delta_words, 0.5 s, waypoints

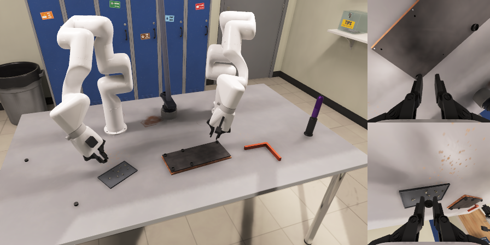R -347 739 871, 48 88 3, 51 -31 80, 16. L 174 728 1053, -26 96 5, -92 -27 27, 24. Camera 816, 1 54 84, 100 -2 0

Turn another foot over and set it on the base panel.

R right 186 up 45 away 35 tipaway 14 ccw 3 tipright 31 close 6 L left 26 up 31 near 34 tipnear 13 ccw 3 tipleft 31
